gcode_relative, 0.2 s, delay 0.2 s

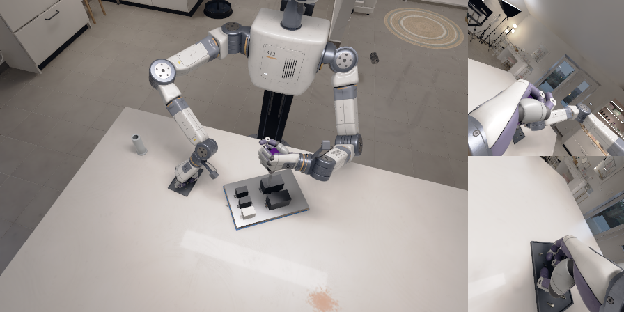R 579 -260 762, -8 -7 -99, 73 -68 0, 8, tips 17 31 107, 18 63 108, 7 43 74, -10 40 66, -22 39 59. L 513 14 1093, -49 -87 3, -86 47 -18, 0, tips 38 -65 101, 20 -36 72, 5 -35 72, -9 -31 71, -24 -34 71. Base. Camera 1045 81 1784, -54 -16 -83, -30 95 2

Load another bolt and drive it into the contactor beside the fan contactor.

T1 G91 G1 X0.2 Y-0.1 Z-1.3 A0.0 B0.0 C0.0 S8.1
T1 M100 (index) -0.9 0.5 0.4
T2 M100 (little) 0.0 -1.0 1.0
